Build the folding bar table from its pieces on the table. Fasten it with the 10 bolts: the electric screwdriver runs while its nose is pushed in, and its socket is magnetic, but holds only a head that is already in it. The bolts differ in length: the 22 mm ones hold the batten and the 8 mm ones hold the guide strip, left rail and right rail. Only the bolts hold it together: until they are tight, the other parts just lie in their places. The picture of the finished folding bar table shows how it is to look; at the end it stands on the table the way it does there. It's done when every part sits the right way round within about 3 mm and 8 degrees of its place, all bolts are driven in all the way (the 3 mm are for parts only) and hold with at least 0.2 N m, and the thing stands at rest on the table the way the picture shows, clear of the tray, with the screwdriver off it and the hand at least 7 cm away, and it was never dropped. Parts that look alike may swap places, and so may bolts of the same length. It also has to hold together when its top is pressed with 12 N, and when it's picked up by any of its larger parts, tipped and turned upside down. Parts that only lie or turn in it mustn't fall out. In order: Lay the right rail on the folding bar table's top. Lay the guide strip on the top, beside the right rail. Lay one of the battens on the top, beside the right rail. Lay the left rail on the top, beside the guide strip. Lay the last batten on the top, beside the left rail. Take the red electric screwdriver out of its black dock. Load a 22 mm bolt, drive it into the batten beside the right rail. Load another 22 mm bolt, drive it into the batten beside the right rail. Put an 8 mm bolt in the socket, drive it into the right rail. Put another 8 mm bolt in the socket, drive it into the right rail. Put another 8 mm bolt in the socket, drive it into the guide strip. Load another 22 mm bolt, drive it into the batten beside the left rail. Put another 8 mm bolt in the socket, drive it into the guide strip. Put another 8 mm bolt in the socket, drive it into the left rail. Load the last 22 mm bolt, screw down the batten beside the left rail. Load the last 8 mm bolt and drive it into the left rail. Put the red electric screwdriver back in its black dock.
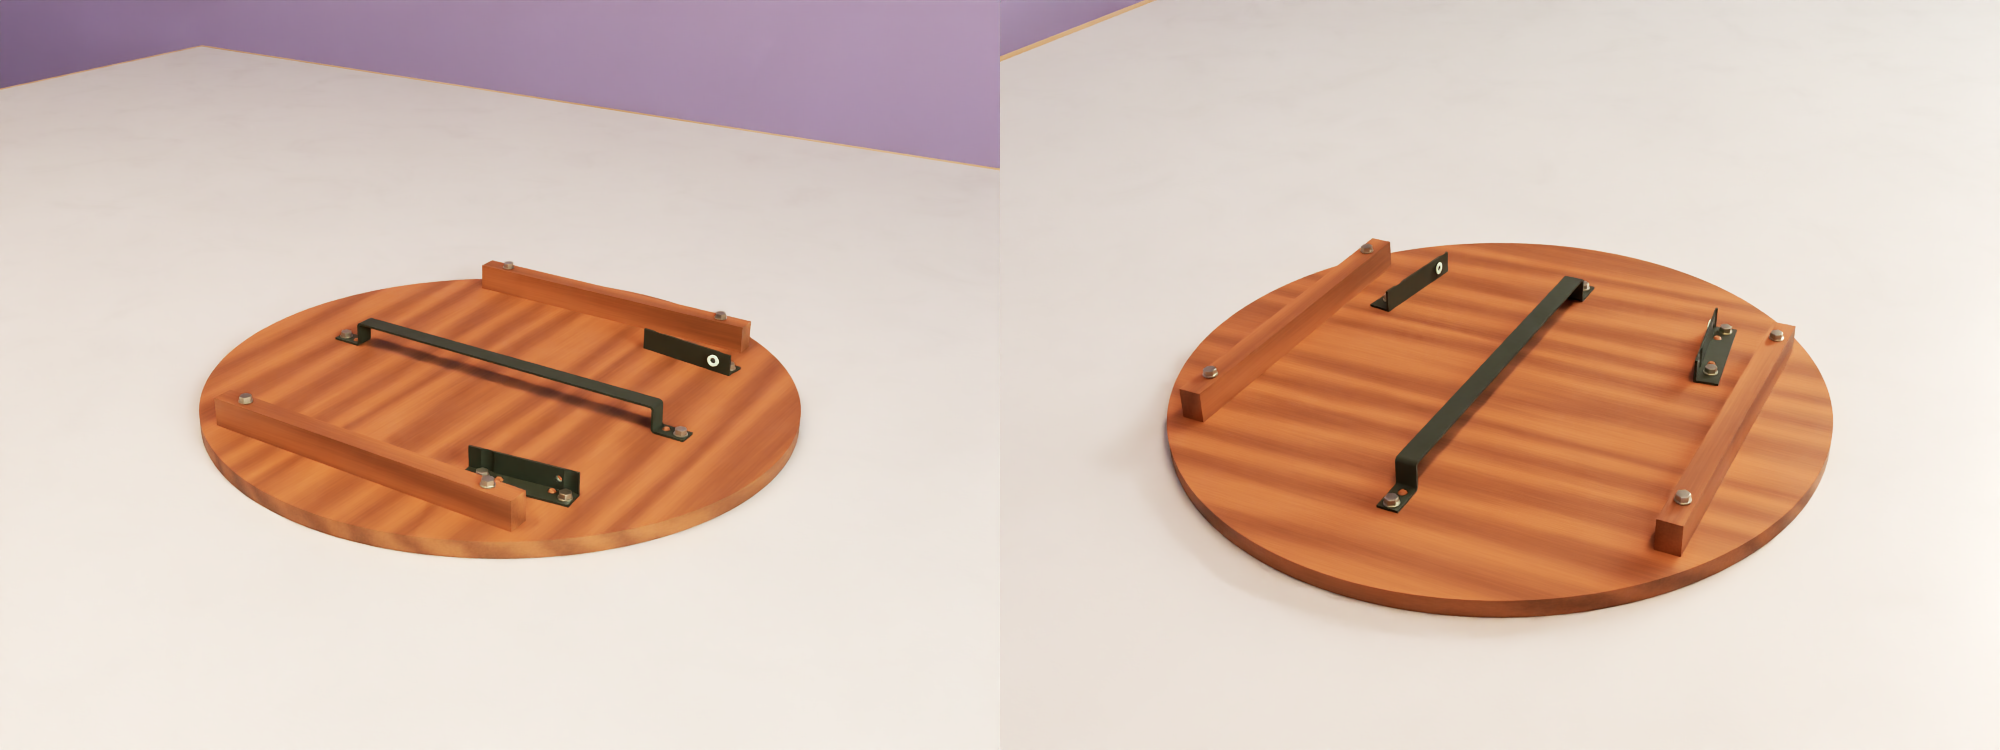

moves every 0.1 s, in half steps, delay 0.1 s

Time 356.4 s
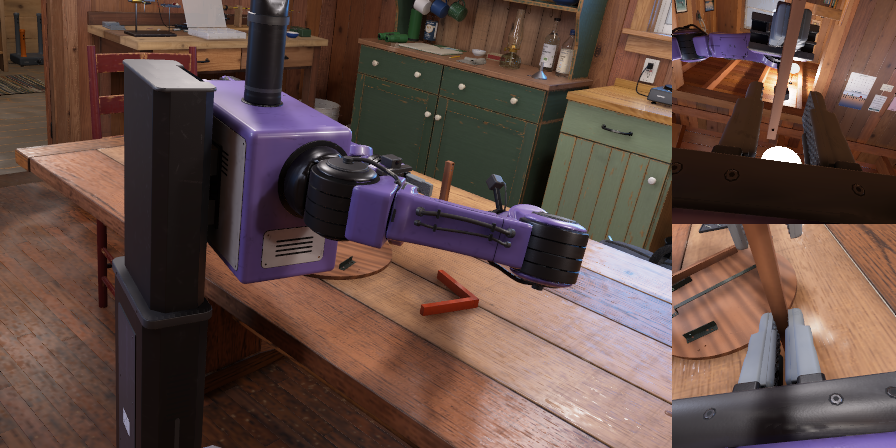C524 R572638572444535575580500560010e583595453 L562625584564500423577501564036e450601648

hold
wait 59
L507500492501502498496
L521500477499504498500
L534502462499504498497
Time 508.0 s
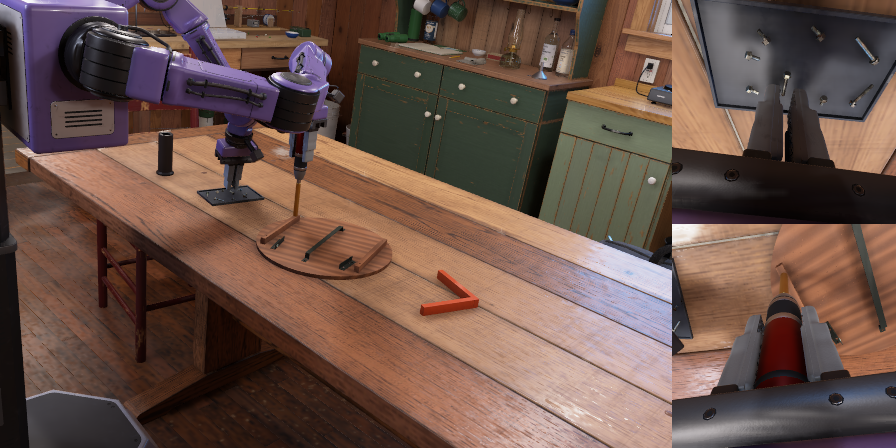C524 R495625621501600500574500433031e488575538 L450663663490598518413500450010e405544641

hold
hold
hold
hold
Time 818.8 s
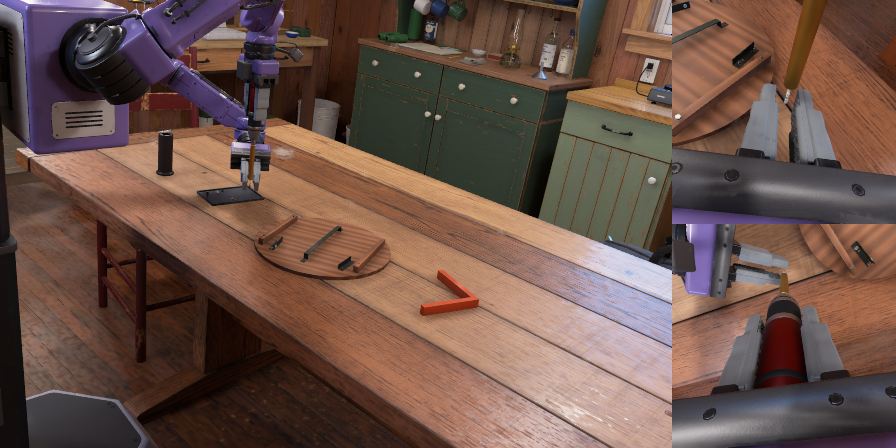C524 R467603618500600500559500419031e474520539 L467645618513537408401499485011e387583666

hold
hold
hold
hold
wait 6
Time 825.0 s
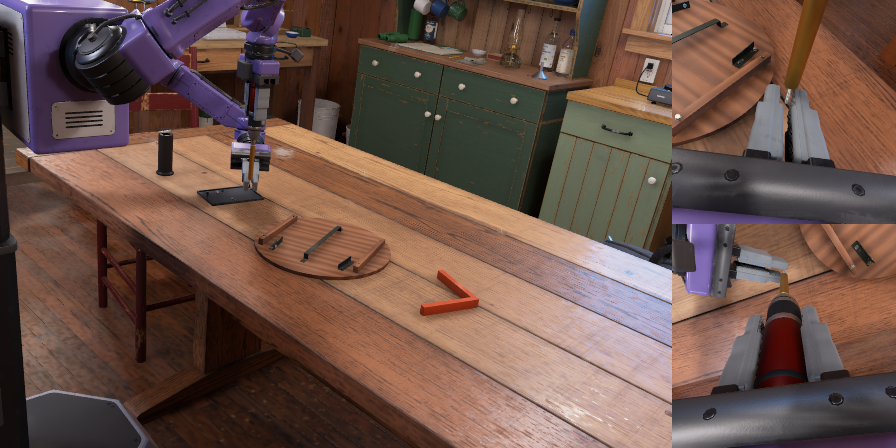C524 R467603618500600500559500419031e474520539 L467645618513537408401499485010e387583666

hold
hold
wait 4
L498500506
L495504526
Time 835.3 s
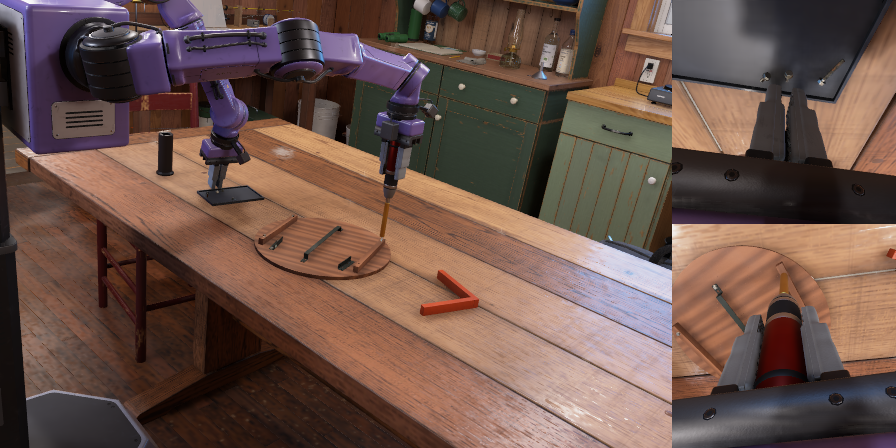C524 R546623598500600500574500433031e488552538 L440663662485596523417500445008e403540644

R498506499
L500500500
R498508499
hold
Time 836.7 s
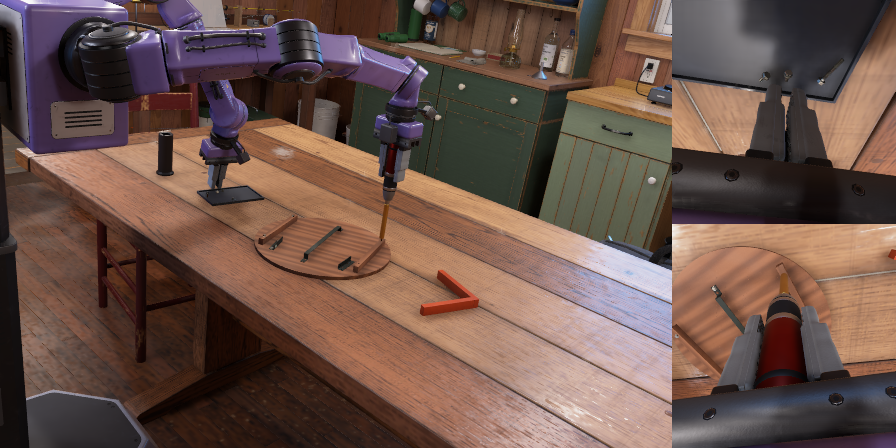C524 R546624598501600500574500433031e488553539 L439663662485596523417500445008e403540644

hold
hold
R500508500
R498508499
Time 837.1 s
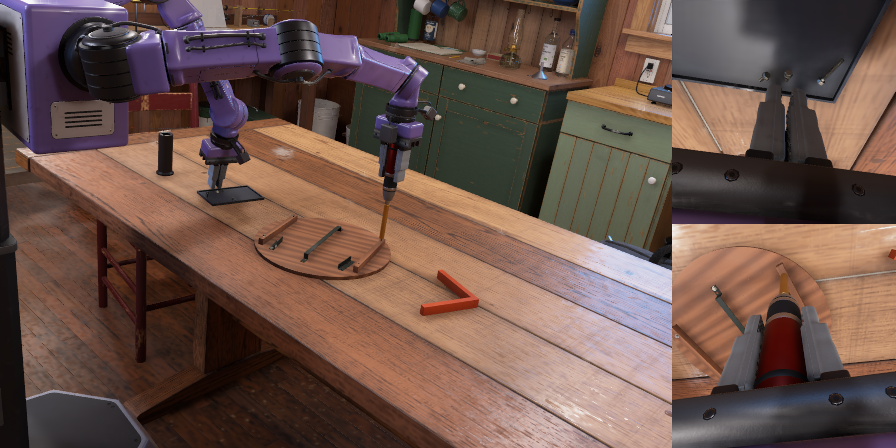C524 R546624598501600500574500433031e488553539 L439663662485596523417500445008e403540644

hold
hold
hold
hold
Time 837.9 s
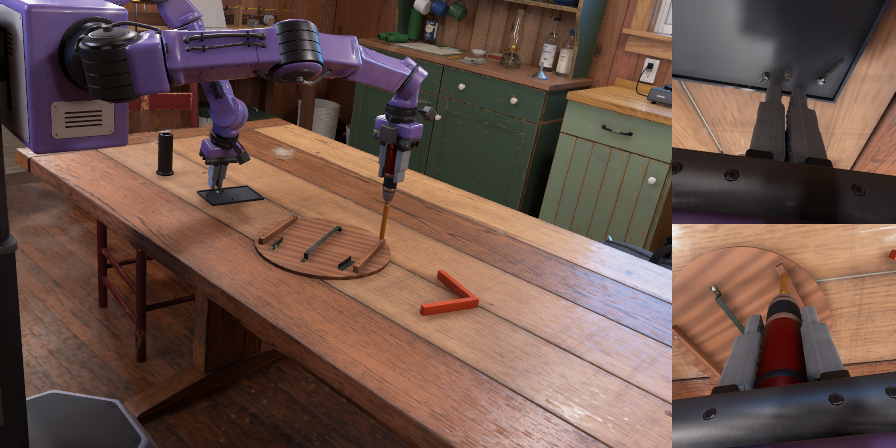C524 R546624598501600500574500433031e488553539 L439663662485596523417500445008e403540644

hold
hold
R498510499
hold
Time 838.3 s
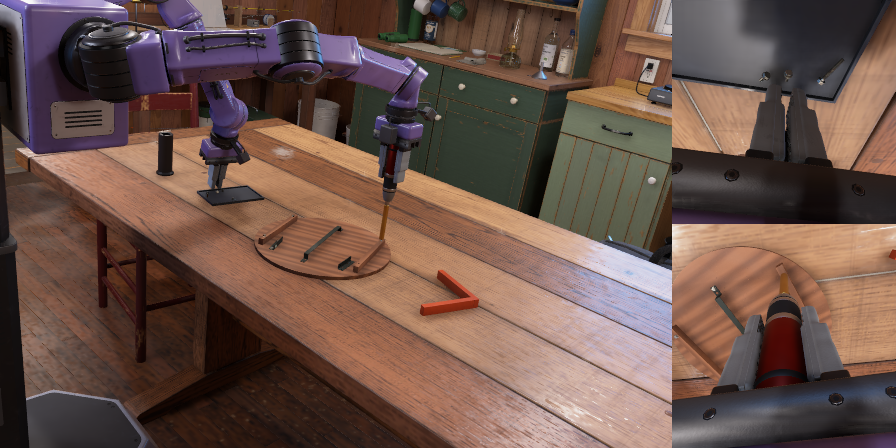C524 R546624598501600500574500433031e488553539 L439663662485596523417500445008e403540644

hold
hold
hold
hold
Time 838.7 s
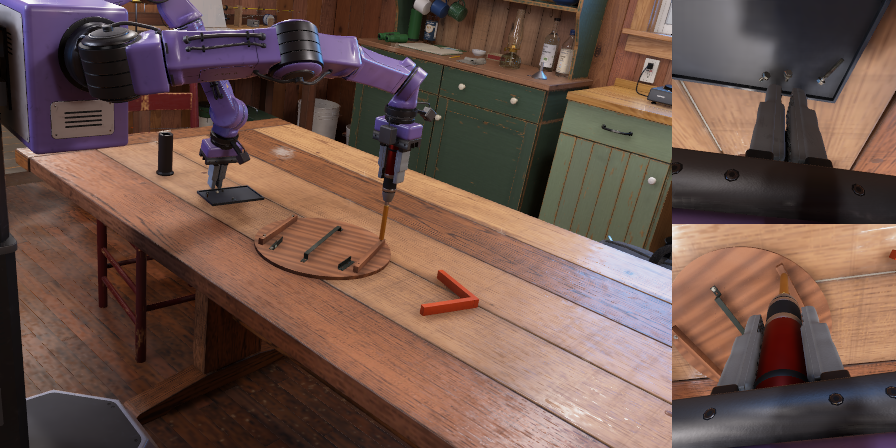C524 R546625598501600500574499433031e488553538 L439663662485596523417500445008e403540644

hold
hold
R500508500
hold
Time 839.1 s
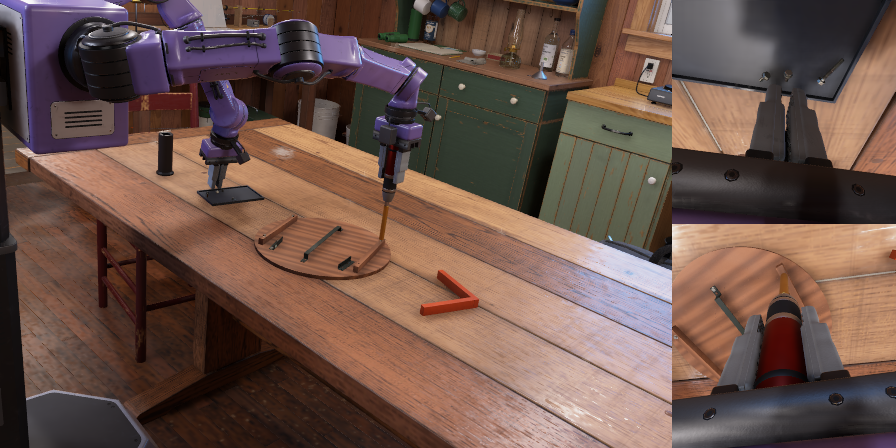C524 R546625598501600500574499433031e488553538 L439663662485596523417500445008e403540644

hold
hold
R498508499
hold
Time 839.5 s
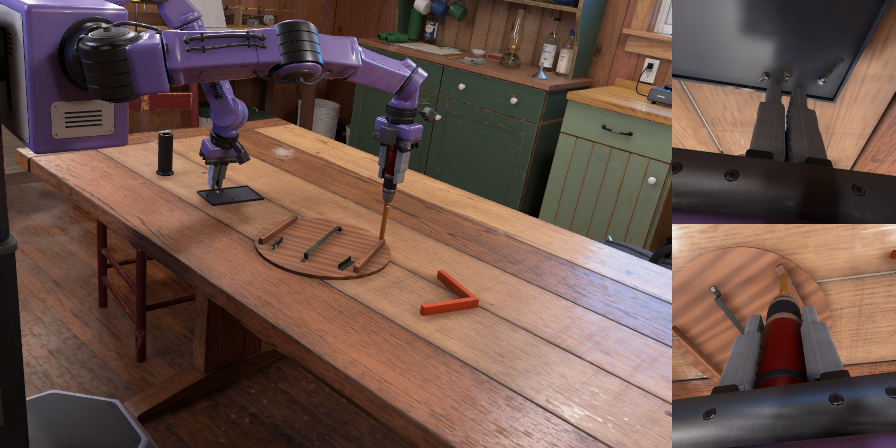C524 R546625598501600500574500433031e488553539 L439663662485596523417500445008e403540644

R498508499
hold
hold
R498510499
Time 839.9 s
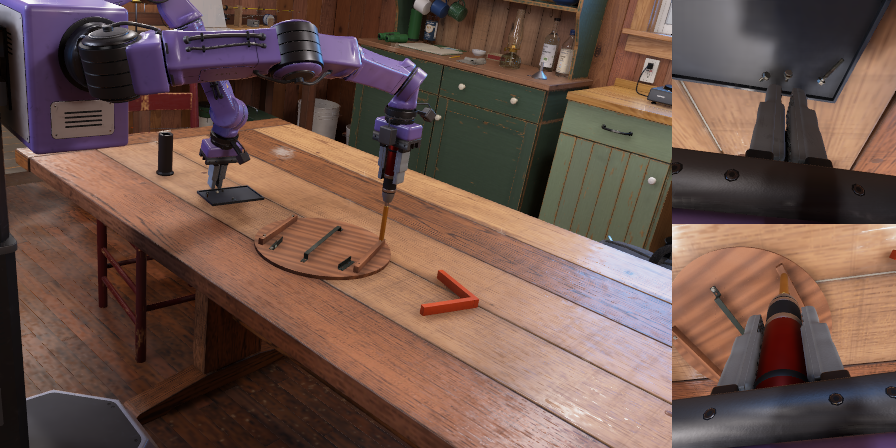C524 R546625598501600500574499433031e488553538 L439663662485596523417500445008e403540644

hold
hold
R501508498
hold
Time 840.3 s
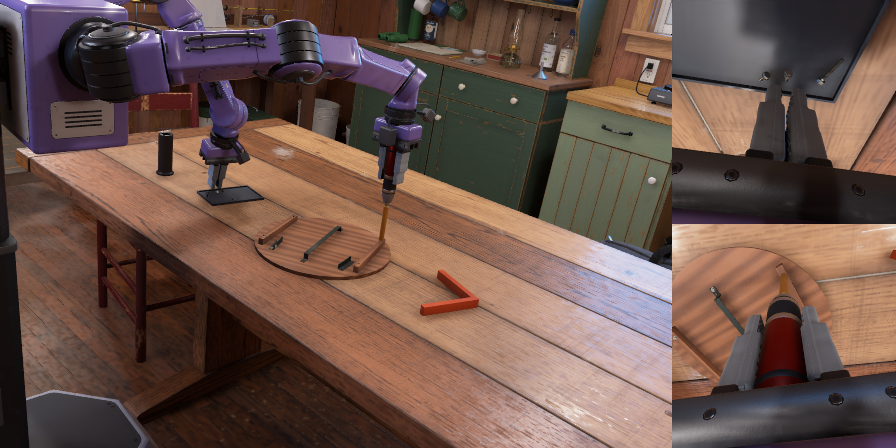C524 R546625598501600500574499433031e488553538 L439663662485596523417500445008e403540644

hold
hold
hold
hold
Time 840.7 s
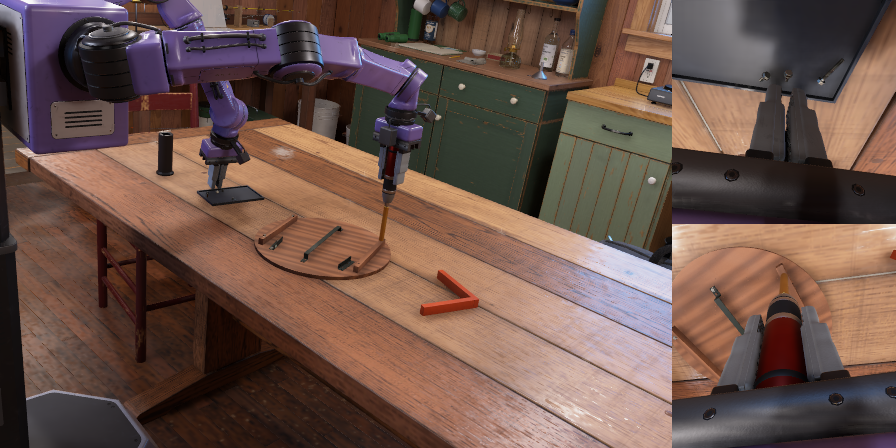C524 R546625598501600501574500433031e488553538 L439663662485596523417500445008e403540644

hold
hold
hold
hold
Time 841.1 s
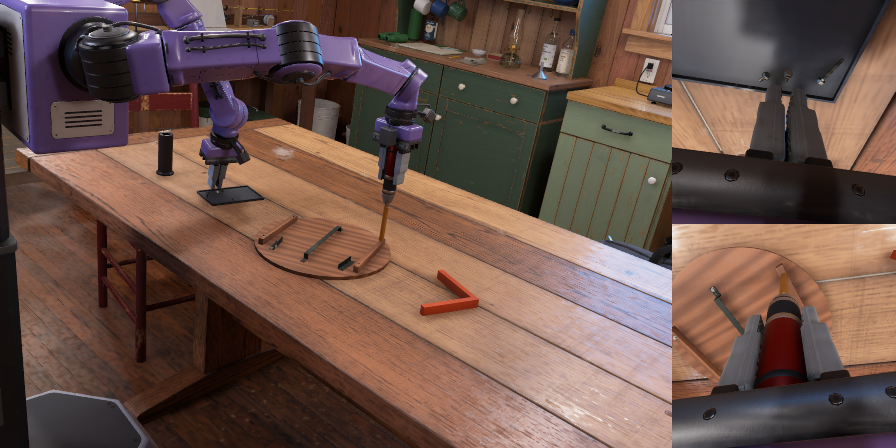C524 R546625598501600501574500433031e488553538 L439663662485596523417500445008e403540644

hold
hold
hold
hold
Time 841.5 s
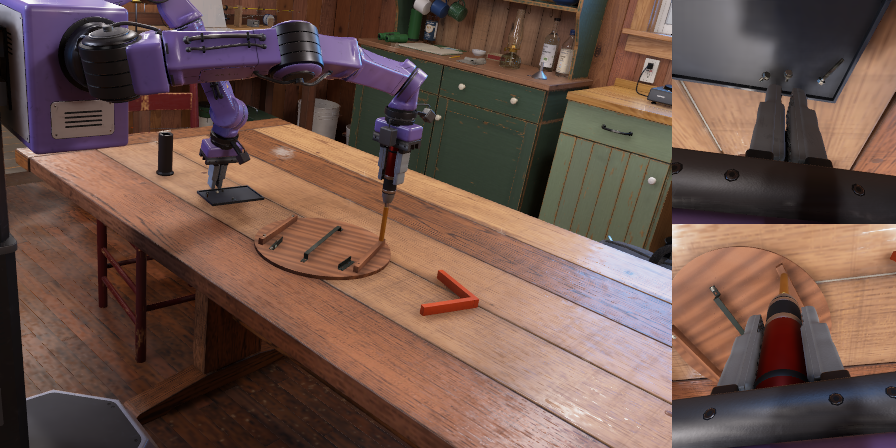C524 R546625598501600501574500433031e488553538 L439663662485596523417500445008e403540644

R500508500
hold
hold
hold
hold
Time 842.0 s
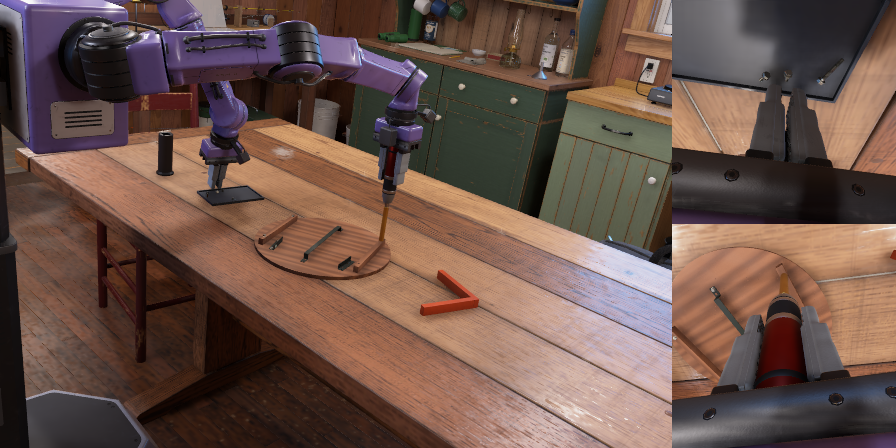C524 R546625598501600500574500433031e488553539 L439663662485596523417500445008e403540644

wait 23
R498502499
R498498501e501504496
R488496507496500491500
R474500511491500481500
R460502517486500469500
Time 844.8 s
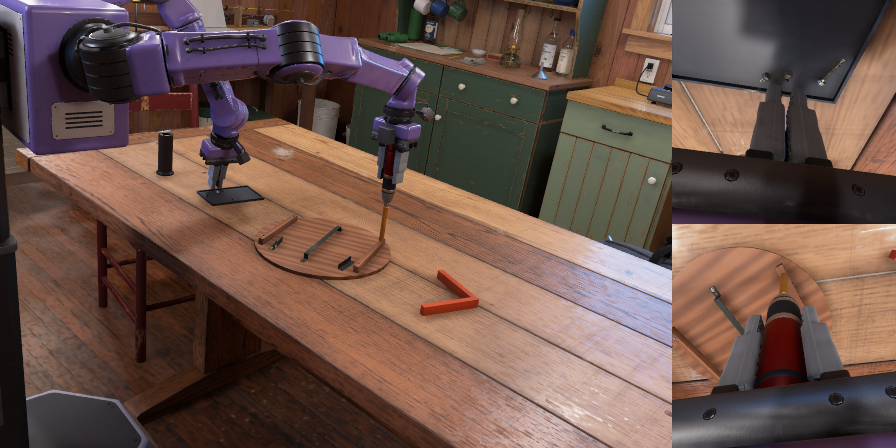C524 R544625599506600498574494433031e488551537 L440663662485596523417500445008e403540644

R453504520485500464500
R450508521484500462500
R453508520485500464500
R460506515489500472500
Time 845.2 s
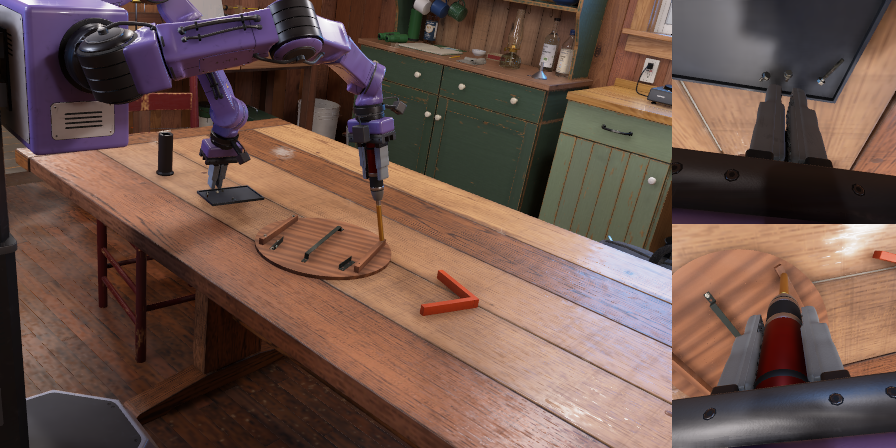C524 R536626602529595489570471435031e486542539 L440663662485596523417500445008e403540644

R472502511492500483500
R482492505
R487482502
R492474500499500502500
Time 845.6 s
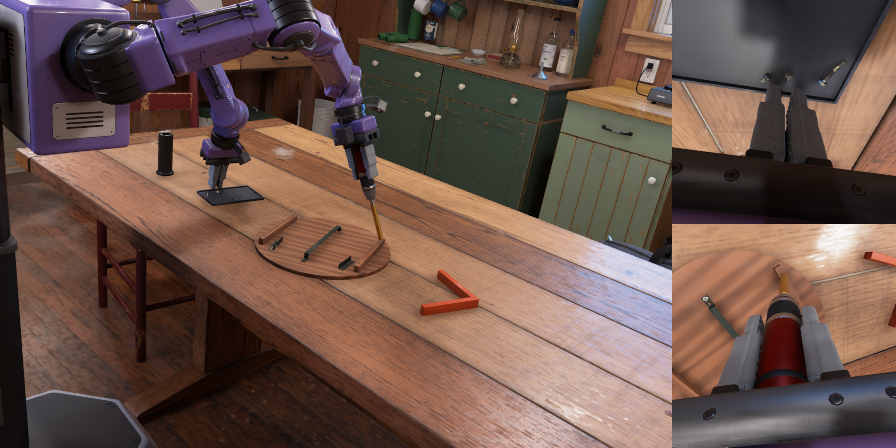C524 R532626604536592486568464436031e484539541 L440663663485596523417500445008e403540644

R498470499503500505500
R512470495505500512500
R524472490509500519500
R538472484511500528500
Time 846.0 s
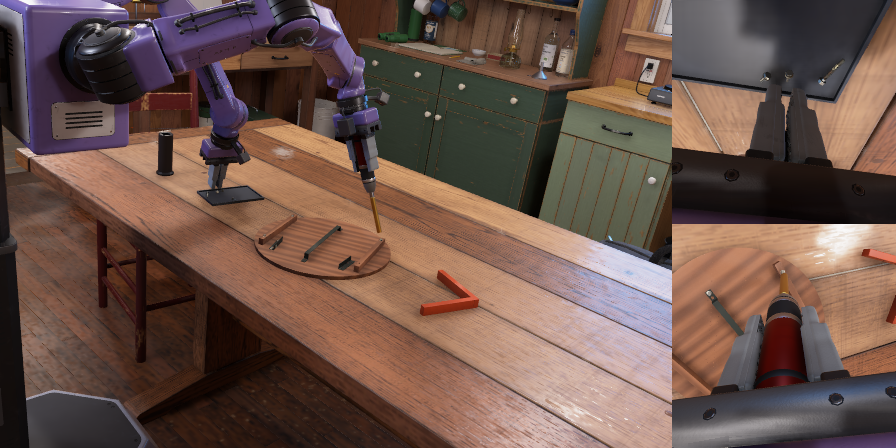C524 R534621603530595488570470435031e484538538 L440663663485596523417500445008e403540644

R548470479513500533500
R552466478515500536500
R550466479515500534500
R538472484512500529500
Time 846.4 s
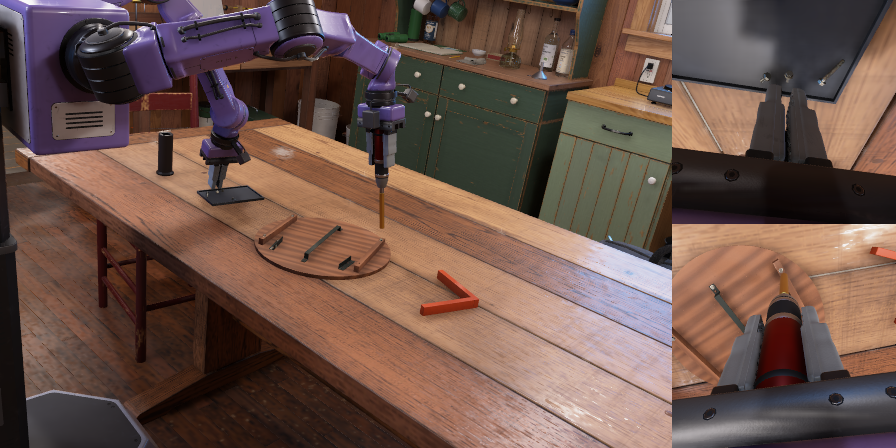C524 R542616600510599496574490433031e487544536 L440663662485596523417500445008e403540644

R529480488508500521500
R515486492505500512500
hold
hold
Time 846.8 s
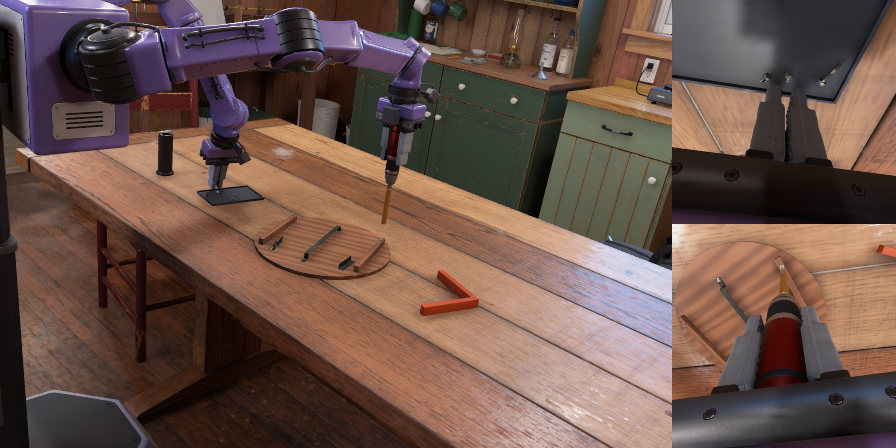C524 R546614598500600500574500433031e487548538 L440663662485596523417500445008e403540644

hold
hold
R500498500
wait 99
L500500500498506501500
L502498499495520503500
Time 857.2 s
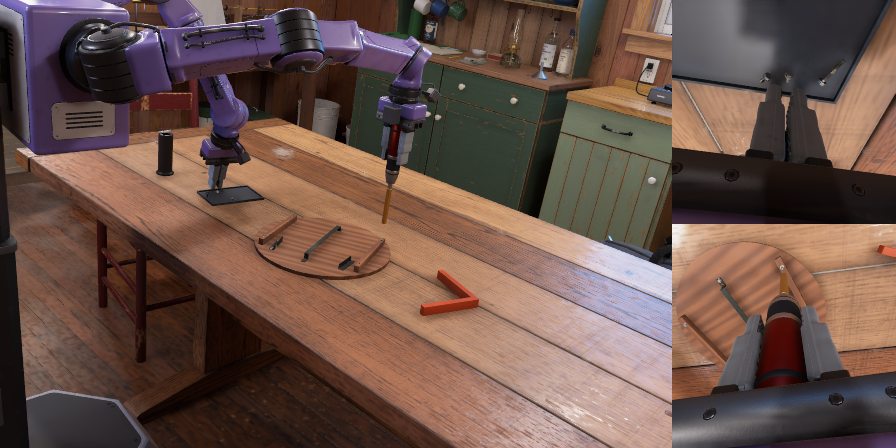C524 R546614598501600500574500433031e487548538 L440663662485596523417500445008e403540644

L506498500491538504504e485502529
L508496500486554504500
L509498498482566505500
L509498498479574506500
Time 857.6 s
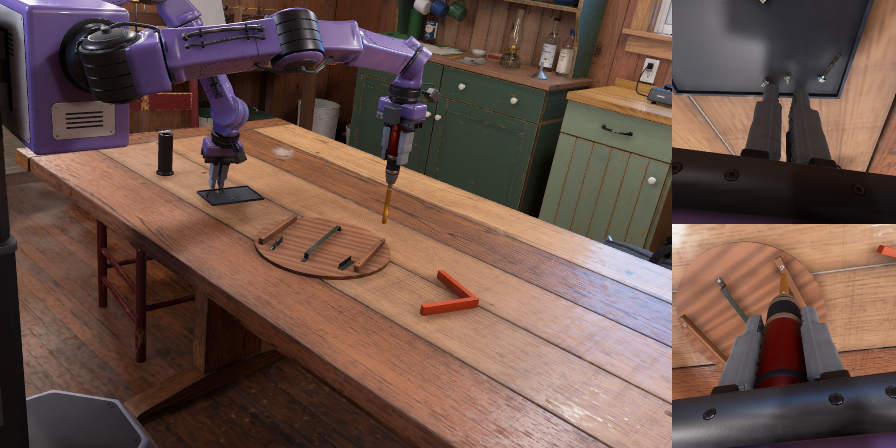C524 R546614598500600500574500433031e487548538 L441663662487597520406495466012e400541649

L511498499480578505503e467516557
L511498499480578503500
L511498499482578503500
L511500499483580501500
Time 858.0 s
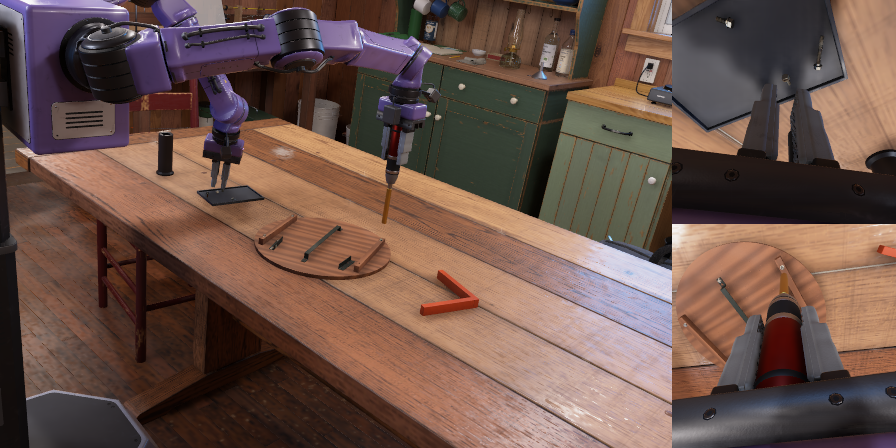C524 R546614598500600500574500433031e487548538 L443663662492599513401491512015e394544658

L513500500484580499500e466526546
L511500499484578497500
L511500499487576496500
L509502498488568497500
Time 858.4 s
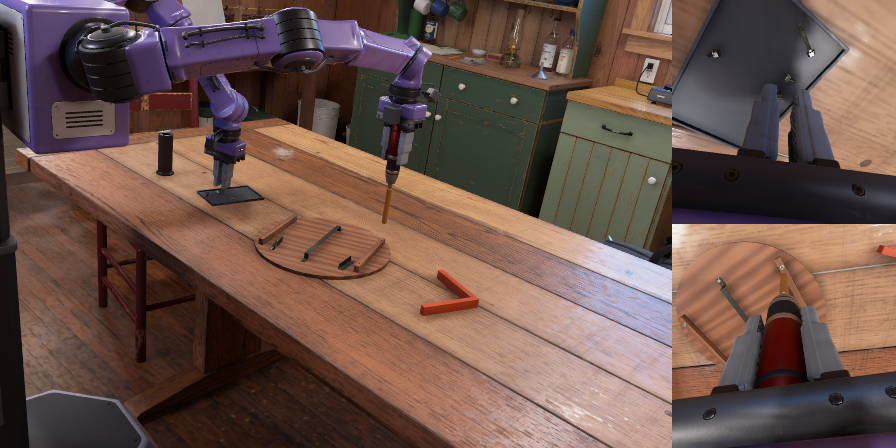C524 R546614598501600500574500433031e487548538 L445663662497600506417494556015e389548666

L507502498490558497500e476526526
L504502499492544498500
L504500499494530498500
hold
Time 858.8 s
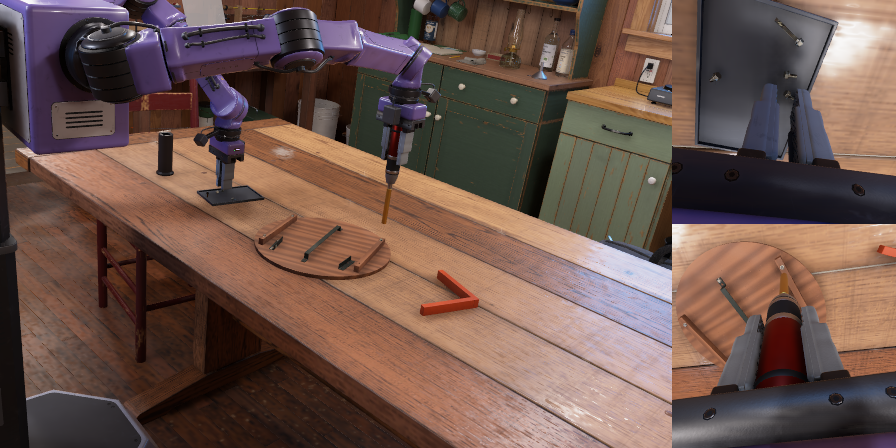C524 R546614598500600500574500433031e487548538 L446663662499600501440499580015e385552669

L500498500
hold
hold
hold
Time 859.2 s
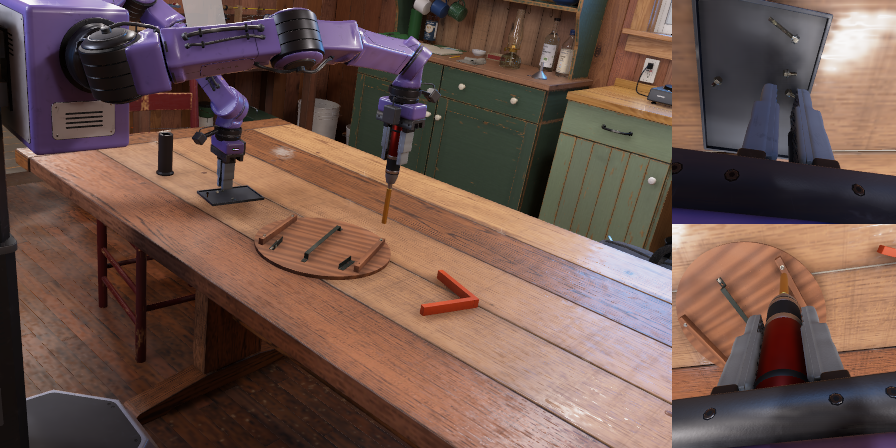C524 R546614598501600500574500433031e487548538 L447663662500600500444500583015e385552670

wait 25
L496500499
L488504492
L479506488
L475510484
L479514488
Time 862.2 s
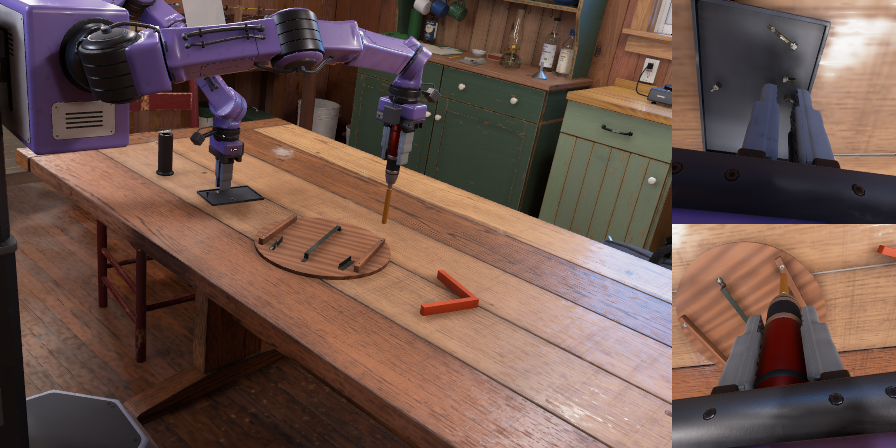C524 R546614598500600500574500433031e487548538 L444664661500600500444500583015e385551670

L486516492
L493516496500502500500
hold
hold
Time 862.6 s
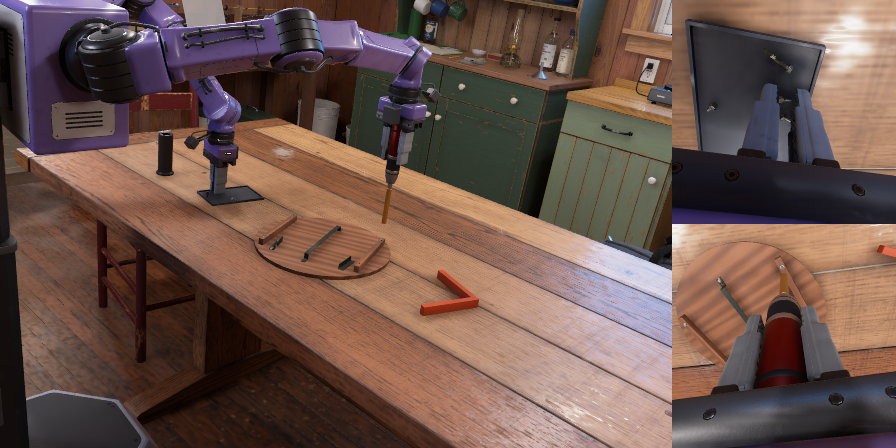C524 R546614598501600500574500433031e487548538 L442667659500600500444500583015e385551670

hold
hold
hold
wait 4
L500500500500500500497
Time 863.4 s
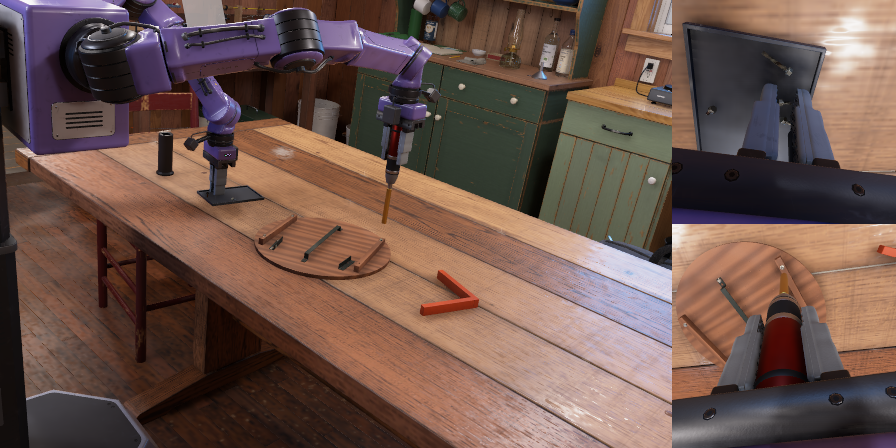C524 R546614598501600500574500433031e487548538 L442667659500600500444500583015e385551670

hold
L500500500501500498497
hold
hold
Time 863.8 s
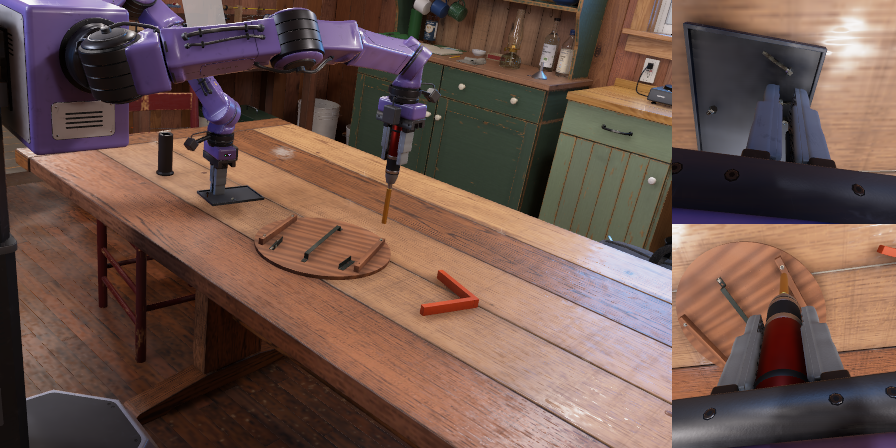C524 R546614598501600500574500433031e487548538 L442667659500600500444500583011e385551670

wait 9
L499494498
L500484494
L502484486e501492498
L506492481
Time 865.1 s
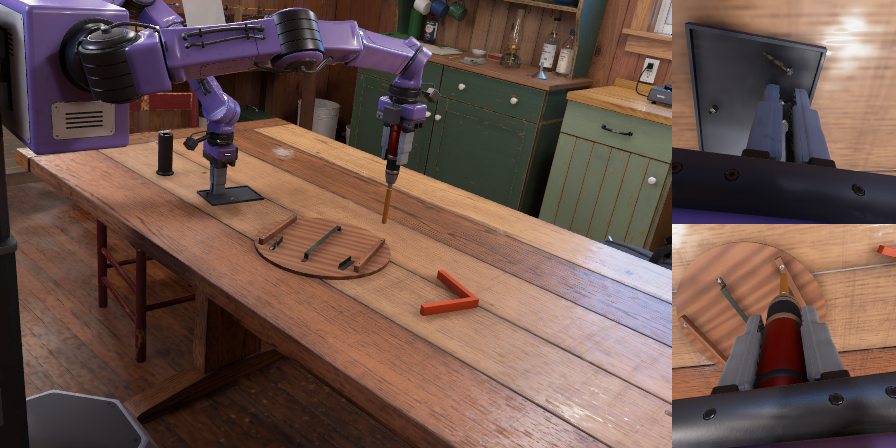C524 R546614598500600500574500433031e487548538 L442665659500600500444500583011e385550669

L505504483
L503512488
L501512496
L498508499500500500504
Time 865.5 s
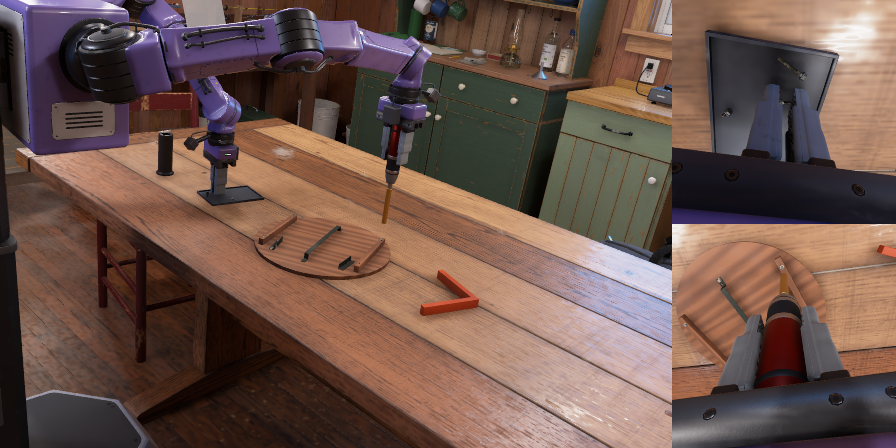C524 R546614598501600500574500433031e487548538 L443666656500600500444500583011e386551668

L498502499
hold
hold
hold
hold
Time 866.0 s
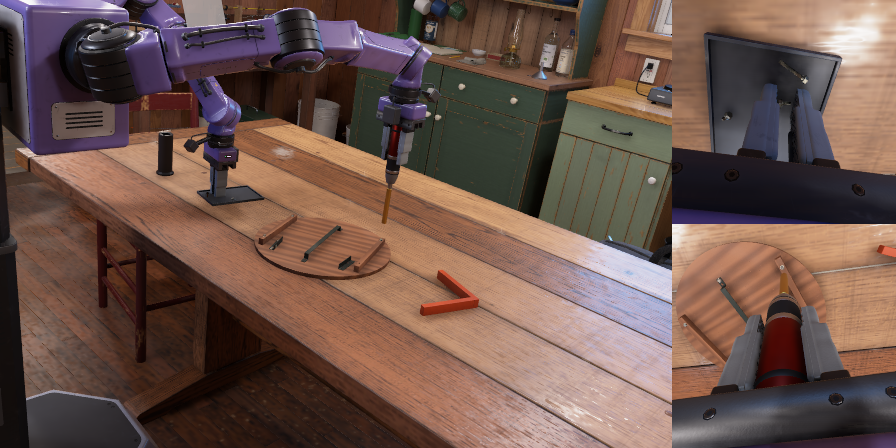C524 R546614598501600500574500433031e487548538 L443667656500600500444500583015e386551668

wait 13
L500494500500496500500
L500484500500490500500
L499480502502476501497
L497484503504456501509e505480489
L496490505504436501500
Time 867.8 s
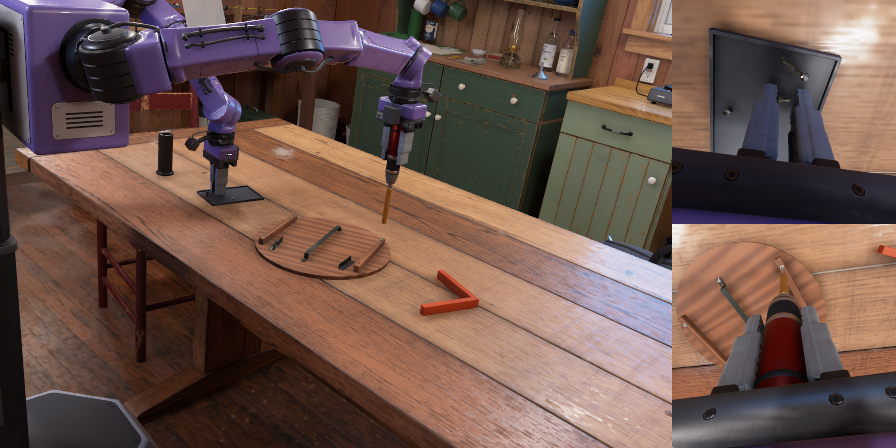C524 R546614598501600500574500433031e487548538 L443664656500600501437499578012e387548667

L494496505504424501497
L496498505506418502500
L494500505506416502500e525480472
L496498505506414500500
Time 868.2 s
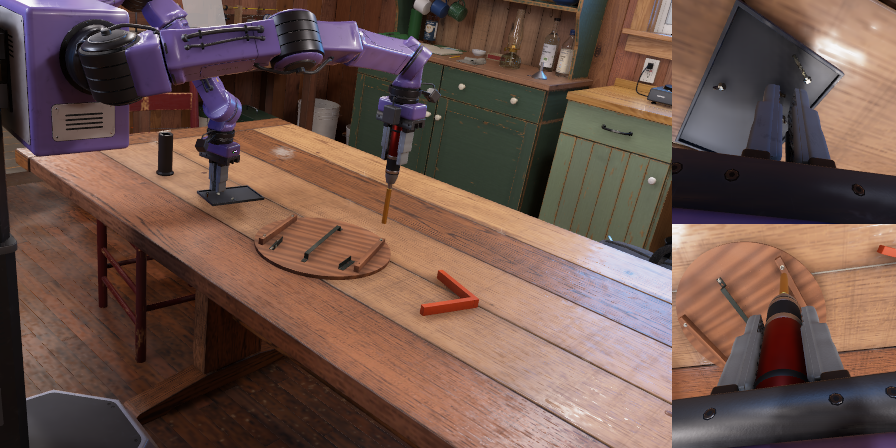C524 R546614598501600500574500433031e487548538 L442664657498600503410497543011e390545663

L494498505506414500500
L494498507507414498500
L496498505507414498500e520484466
L496498505507418498503
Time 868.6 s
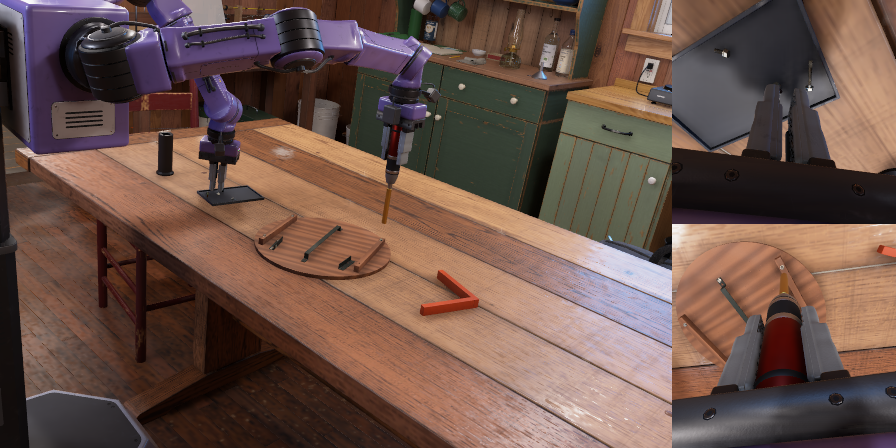C524 R546614598501600500574499433031e487548538 L442664658496600506400497493011e394541657

L496500505507426498500
L496500505507440498497
L497500503506454500500
L498498501504470499500e507496490
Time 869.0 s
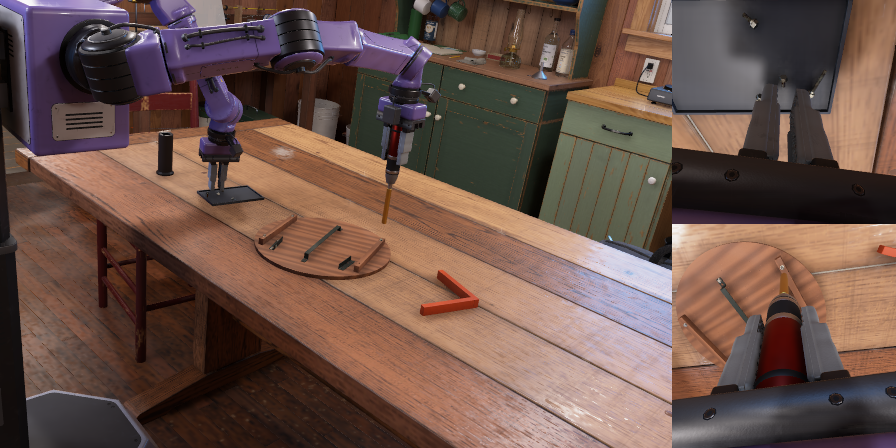C524 R546614598501600500574500433031e487548538 L441664659495600508412499453010e397540652

L498498501502484499500
hold
L498500499500498500500
hold
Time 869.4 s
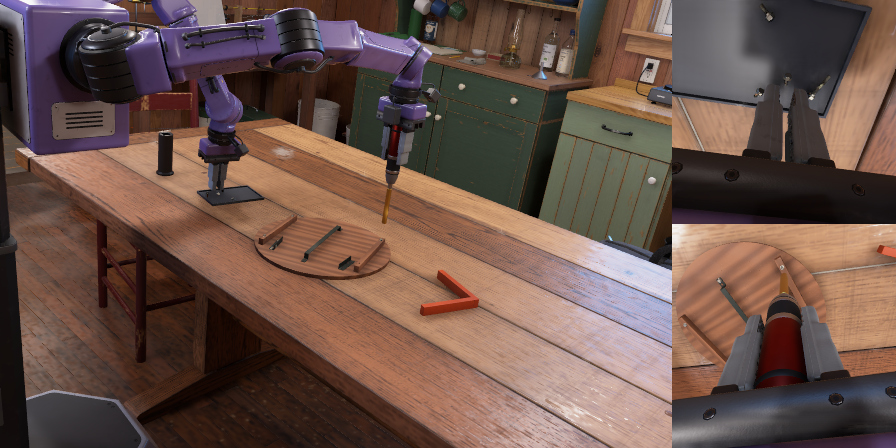C524 R546614598501600500574500433031e487548538 L441664659494599509417500444010e398539652

hold
L500500500
hold
hold
hold
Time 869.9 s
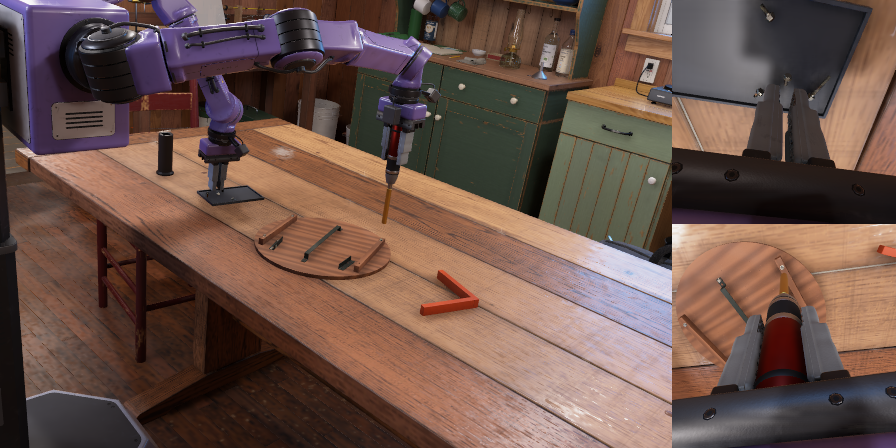C524 R546614598501600500574500433031e487548538 L441664659494599509417500444010e398540652

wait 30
L498504499
L500510500
L500514500
L500514500
L498512499
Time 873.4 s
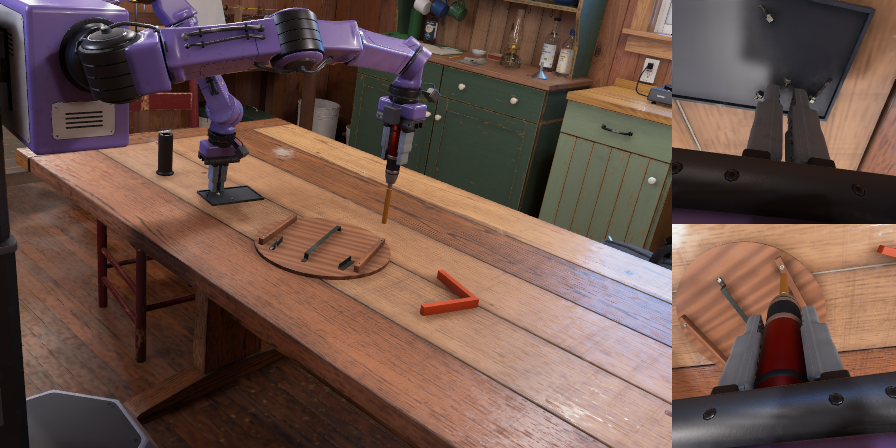C524 R546614598501600500574500433031e487548538 L441665659494599509417500444010e398541652

hold
hold
hold
hold
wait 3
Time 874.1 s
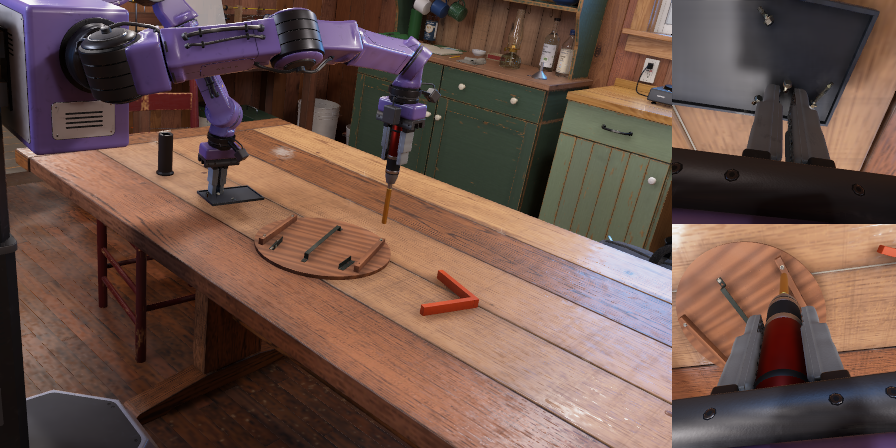C524 R546614598501600500574500433031e487548538 L441666659494599509417500444010e399542652

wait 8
L500500500500500500497
hold
hold
L500500500500500500497
